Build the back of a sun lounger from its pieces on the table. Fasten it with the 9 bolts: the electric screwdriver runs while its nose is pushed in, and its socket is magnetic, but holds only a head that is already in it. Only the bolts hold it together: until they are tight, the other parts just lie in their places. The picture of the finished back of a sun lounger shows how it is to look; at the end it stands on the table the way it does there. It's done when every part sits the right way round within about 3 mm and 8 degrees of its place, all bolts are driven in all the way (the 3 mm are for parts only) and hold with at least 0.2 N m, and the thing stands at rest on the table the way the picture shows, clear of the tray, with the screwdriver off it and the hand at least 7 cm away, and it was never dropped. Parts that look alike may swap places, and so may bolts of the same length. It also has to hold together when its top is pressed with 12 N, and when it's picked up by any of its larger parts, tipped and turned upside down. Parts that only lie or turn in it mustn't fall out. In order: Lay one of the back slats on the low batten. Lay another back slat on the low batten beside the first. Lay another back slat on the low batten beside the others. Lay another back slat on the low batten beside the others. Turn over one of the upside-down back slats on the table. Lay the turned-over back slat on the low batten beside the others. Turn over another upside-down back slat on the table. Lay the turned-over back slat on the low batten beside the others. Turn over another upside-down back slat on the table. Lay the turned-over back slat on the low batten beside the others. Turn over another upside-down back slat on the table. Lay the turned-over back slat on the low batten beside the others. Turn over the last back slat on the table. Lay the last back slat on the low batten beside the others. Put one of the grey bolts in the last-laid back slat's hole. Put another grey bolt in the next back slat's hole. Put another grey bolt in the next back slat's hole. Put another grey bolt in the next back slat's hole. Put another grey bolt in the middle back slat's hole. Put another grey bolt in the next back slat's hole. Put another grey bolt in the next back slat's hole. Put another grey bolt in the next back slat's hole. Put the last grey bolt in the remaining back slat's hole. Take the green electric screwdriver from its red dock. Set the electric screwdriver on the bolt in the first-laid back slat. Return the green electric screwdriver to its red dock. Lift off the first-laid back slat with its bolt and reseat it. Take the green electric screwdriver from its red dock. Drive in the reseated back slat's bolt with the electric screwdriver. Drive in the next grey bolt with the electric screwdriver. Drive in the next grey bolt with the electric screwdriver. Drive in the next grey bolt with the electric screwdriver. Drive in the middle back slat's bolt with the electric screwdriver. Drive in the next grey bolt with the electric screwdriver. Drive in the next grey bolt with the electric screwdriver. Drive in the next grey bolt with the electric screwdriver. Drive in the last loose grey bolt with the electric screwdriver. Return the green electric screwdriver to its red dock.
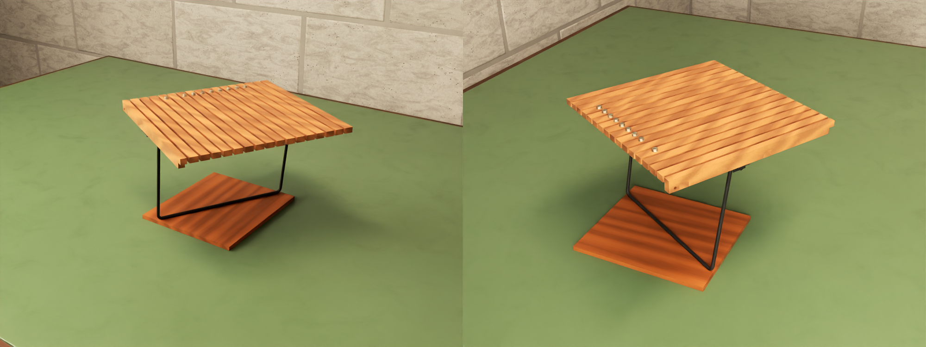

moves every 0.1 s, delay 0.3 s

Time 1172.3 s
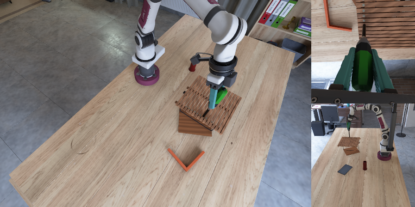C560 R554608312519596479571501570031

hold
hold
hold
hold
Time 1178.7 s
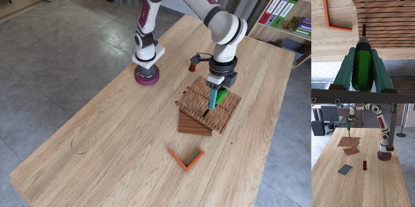C560 R554608312519596479571501570031

hold
hold
hold
hold
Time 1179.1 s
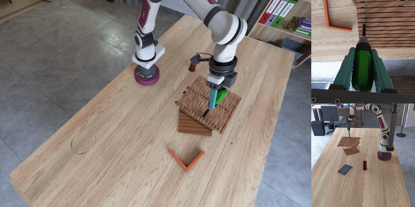C560 R554608312519596479571501570031

hold
hold
hold
hold
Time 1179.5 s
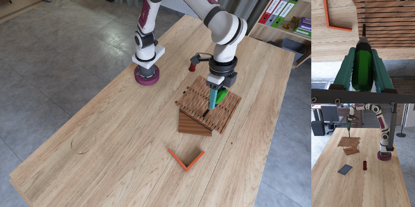C560 R554608312519596479571501570031

hold
hold
hold
hold
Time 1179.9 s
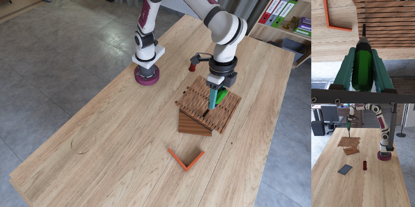C560 R554608312519596479571501570031

hold
hold
hold
hold
